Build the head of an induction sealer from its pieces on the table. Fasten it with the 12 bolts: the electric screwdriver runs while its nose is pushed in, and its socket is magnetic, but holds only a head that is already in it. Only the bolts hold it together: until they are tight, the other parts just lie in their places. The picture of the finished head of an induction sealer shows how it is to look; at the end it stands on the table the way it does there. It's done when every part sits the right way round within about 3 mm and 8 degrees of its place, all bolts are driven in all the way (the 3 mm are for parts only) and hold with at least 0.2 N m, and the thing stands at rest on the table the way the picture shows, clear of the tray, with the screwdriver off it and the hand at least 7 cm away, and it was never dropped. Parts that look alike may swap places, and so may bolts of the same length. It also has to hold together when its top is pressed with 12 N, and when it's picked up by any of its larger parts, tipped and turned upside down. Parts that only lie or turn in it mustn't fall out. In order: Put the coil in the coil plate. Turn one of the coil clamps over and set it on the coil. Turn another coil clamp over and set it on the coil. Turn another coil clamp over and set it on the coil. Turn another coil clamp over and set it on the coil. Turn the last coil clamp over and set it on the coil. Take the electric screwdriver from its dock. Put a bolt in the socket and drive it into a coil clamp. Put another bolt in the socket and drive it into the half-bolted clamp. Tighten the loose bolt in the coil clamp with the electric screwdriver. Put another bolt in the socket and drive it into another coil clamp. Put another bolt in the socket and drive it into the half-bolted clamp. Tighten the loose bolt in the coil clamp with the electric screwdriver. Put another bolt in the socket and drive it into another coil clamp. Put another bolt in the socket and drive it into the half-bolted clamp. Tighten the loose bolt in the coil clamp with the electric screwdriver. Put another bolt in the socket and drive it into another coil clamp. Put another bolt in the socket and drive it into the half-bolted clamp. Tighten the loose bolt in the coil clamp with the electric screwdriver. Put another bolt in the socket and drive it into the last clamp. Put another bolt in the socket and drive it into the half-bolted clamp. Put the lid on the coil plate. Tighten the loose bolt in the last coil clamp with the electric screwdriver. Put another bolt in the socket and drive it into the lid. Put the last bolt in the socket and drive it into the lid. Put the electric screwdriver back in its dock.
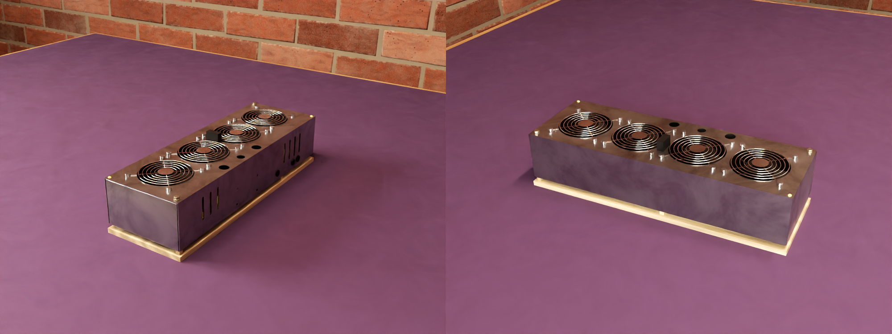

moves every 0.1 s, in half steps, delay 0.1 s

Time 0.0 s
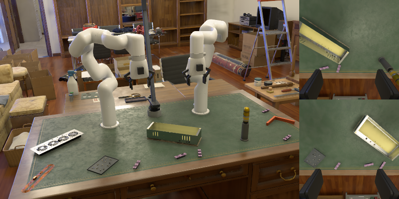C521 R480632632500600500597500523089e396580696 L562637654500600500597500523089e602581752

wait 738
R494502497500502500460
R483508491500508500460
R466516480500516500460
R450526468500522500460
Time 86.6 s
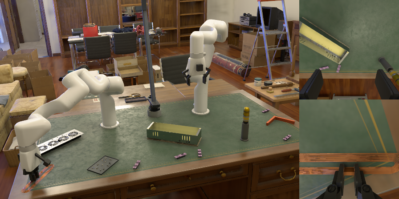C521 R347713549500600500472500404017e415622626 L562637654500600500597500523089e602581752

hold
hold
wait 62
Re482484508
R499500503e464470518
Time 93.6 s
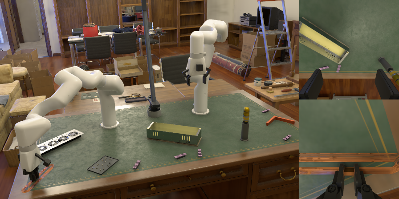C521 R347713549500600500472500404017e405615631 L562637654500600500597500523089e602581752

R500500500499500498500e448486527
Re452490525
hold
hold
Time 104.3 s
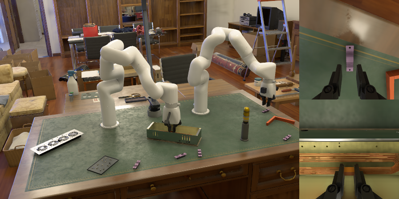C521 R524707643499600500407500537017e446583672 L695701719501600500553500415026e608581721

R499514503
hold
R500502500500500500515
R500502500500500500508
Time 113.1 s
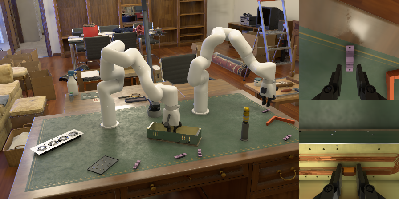C521 R524709643500600500407500537025e446584671 L695701719501600500553500415026e608581721

L501522497
L498536497
L500542500
L500536500
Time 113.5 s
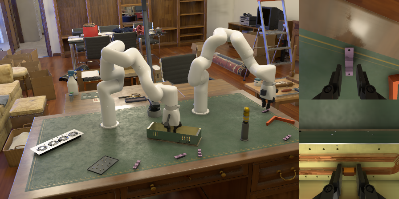C521 R524709643500600500407500537025e446584671 L695707719501600500553500415026e611583718

L498528501
L500514500
L500506500
hold
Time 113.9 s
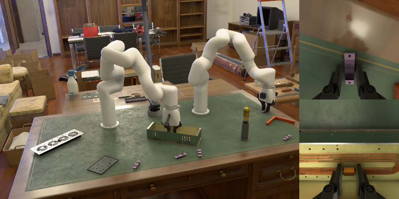C521 R524709643500600500407500537025e446584671 L694711719501600500553500415026e614584717

L500500500500498500474
L500500500
hold
hold
hold
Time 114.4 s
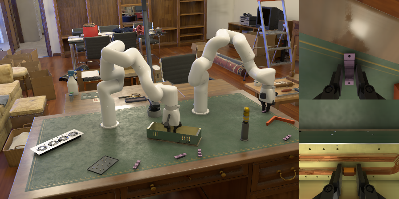C521 R524709643500600500407500537025e446584671 L695711719501600500554500416017e614584717

hold
hold
hold
hold
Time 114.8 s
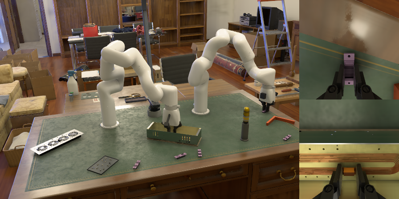C521 R524709643500600500407500537025e446584671 L695711719501600500554500416016e614584717

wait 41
R500488500 L496490497499502503500
R500474500 L490476494
R497456495502500495500 L475464480497508506500
R491450489504500491504 L450462464496514514500
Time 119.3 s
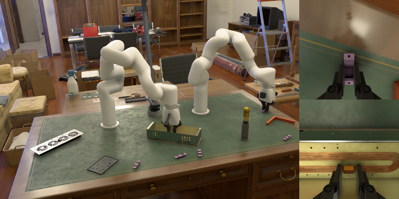C521 R524706643500600500407500537025e444582674 L693708718500600500553500415016e610582719

R488446479504498482500 L426464450495518519500
R485454477506496474500 L411466444494520522500
R479462466508496466500 L402474440491522525500
R476466461509496463497 L404478439491524525500
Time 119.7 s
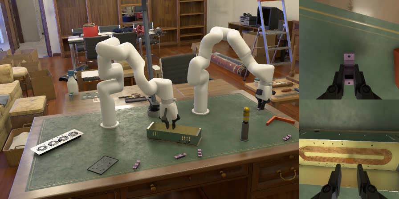C521 R521696639515599503408513536029e436578682 L678701708487599497541502409016e601578724

R475468459507496459500 L401478439489524525500
R476470461509496458500 L401480439489524525500
R476472461509496458500 L408480442486522524500
R474468455508496454500 L406480438487522526500
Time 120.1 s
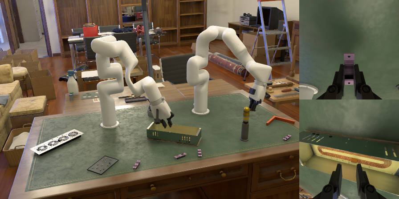C521 R516689631541591510413536535026e431576687 L658697695470595493525501403016e595577728

R471466452508496449500 L408478439484520525500
R471464452507496448500 L407480440483520523500
R469460449508496445500 L404480444483520523500
R467460445509496442500 L402476440483520523500
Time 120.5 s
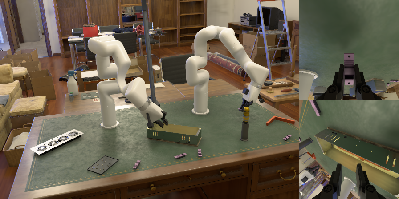C521 R510682622569571515429562535026e429576685 L639693683454588489511493401016e591576730

R463460443510496440500 L405474441481520522500
R464460444509496438500 L407476440479518523500
R466460443507496439500 L406478438479518523500
R477460451508496441500 L407478437478516522500
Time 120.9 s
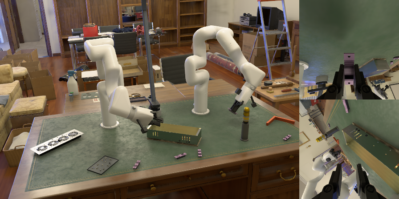C521 R503674610591536520459583537026e426580670 L620688671439578486499481402016e589576730

R495464459507498448500 L407480437478516522500
R516472471506498458500e482536427 L407480440478514522500
R533482489505498472500 L408482442478514522500
R530494499 L408480439475514521500
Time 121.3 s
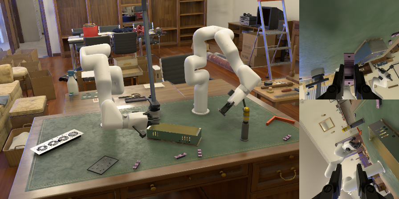C521 R503667602598504522488591540026e422586656 L601684658427566483491466406016e589576728

R521500504 L407480437475512521500
R511502503 L407478437473512522500
L407480440475510521500
L404478439473510522500
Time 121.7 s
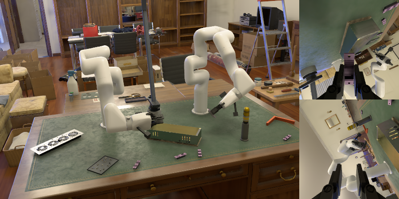C521 R507667602598500522490591541026e423587655 L582680646416551481488449415016e589576722

L403478438472508520500
L406478438472508520500
L403480438472508520500
L408482439472504520500
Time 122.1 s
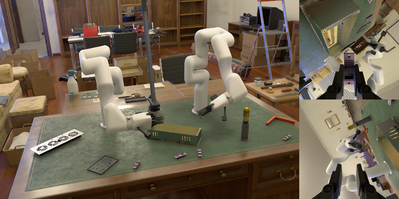C521 R507667602598500522490591541026e423587655 L562675634409536480490433426016e589578714

L403480438472504520500
L406476438472502520500
L405472437472502520500
L406474436471502518500
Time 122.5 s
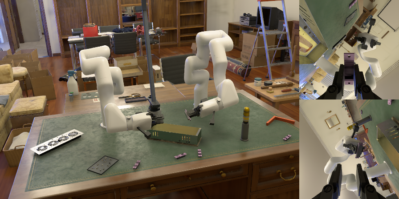C521 R507667602598501522490591541026e423587655 L543670622404519478498419441016e588581705

L416478440473500517500
L430484452478500515500
L451490466485498511500
L463492475489498509500
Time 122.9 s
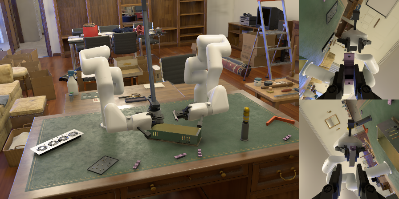C521 R507667602598501522490591541026e423587655 L527666611403504477507411455016e587585696

L483498486
L494500494
hold
hold
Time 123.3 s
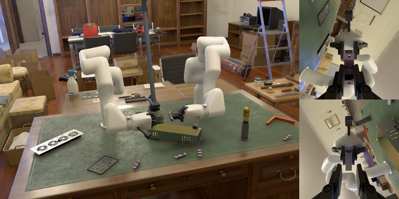C521 R507667602598501522490591541026e423587655 L524666608403500476510409459016e586586694

hold
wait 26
R507500501
R521498504
R534498508
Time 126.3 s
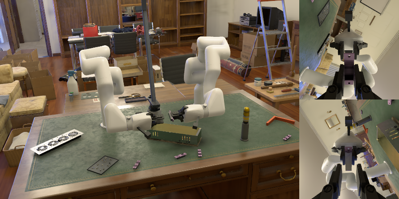C521 R508667602598501522490591541026e424587655 L524666608403501476510409459016e586586694

R538498511
R534500508
R530500508
R518500504
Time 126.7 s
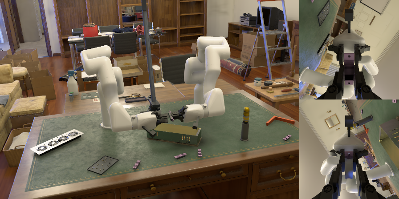C521 R515667604598500522490591541026e426587655 L524666608403501476510409459016e586586694

R507500501
hold
hold
R500500500500500500474
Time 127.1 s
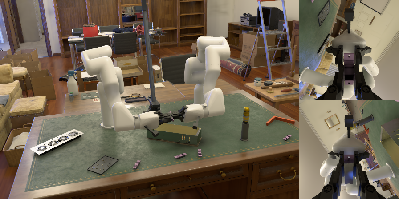C521 R517666605598500522490591541026e426587655 L524666608403501476510409459016e586586694

hold
hold
hold
R500500500
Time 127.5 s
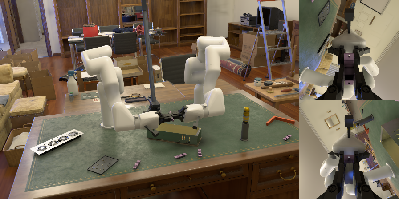C521 R517666605598500522490591541015e426587655 L524666608403501476509409459016e586586694

hold
hold
hold
hold
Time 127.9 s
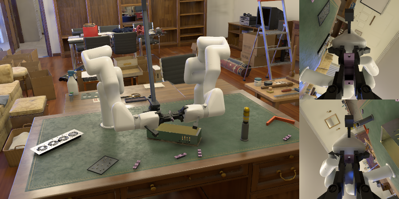C521 R517666605598500522490591541014e426587655 L524666608403501476509409459016e586586694

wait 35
L500500500500500500514
L500500500500500500509
hold
hold
hold
hold
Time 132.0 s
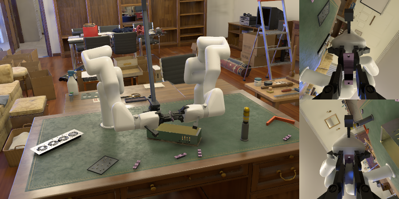C521 R517667605598500522490591541014e426587655 L524666608403501476509409459026e586586694

L503500501
R493502499501500502500 L514500504
R487506501499502507500 L529500507
R496516509497502520500 L544500509
R518524524495502535500 L551502513
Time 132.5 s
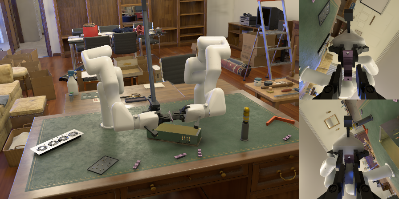C521 R515668605598504521488590541014e426585658 L527665609403501476509409459026e588586695

R539534540491502553500 L557502520508500489500
R544542546489506566500 L562504532517500477500
R544546546488508569500 L572500542526498460500
R542548543487510567500 L580508556535496448500
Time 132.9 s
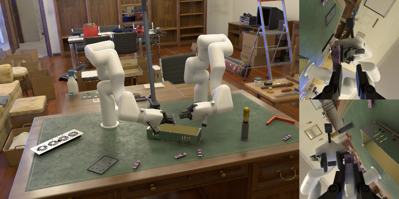C521 R522675612590540518456582537014e431580672 L539666614404512476500412452026e588581705

R540544542485510563500 L589502560536494441500
R538540538487508558500 L589508565537492440500
R535532533487508551500 L591506564536488438500
R533528530487508546500 L592504561535486436500
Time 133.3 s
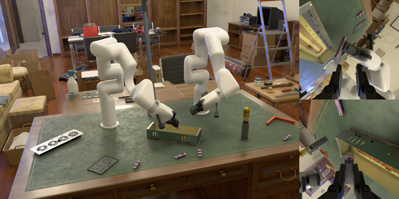C521 R530684620567574509428560534014e436579677 L557667627418554480473433431026e583576728

R533526530488508544500 L593504560534482435500
R529526527489508538500 L593508560532480434500
R526526522489508534500 L591512559528480436500
R524528523491506533500 L591514559525480435500
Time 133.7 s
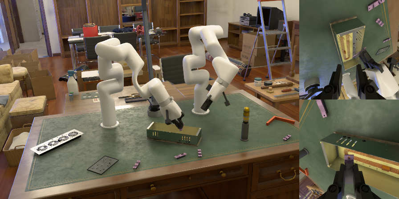C521 R536689626543590500415540535014e441580677 L576669640451587487462466414026e578576744

R520532523492504530500 L587524557525478438500
R516532516493504525500 L578536553520480443500
R513538511495504519500 L560548542514484455500
R510540510494504515500 L536552528508490470500
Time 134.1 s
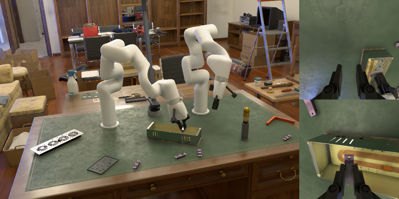C521 R540696630524597494410525536014e449583675 L593674651490599497467494406026e572578750

R506536506498502508500 L518544515505496484500
R502526503 L506532506
R499514498 L501516502
L498508501
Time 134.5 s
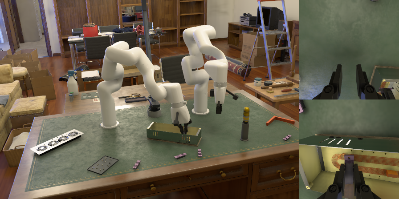C521 R541703631519598492409521536014e453585674 L596682654500600500470500405026e571578747

hold
hold
hold
hold
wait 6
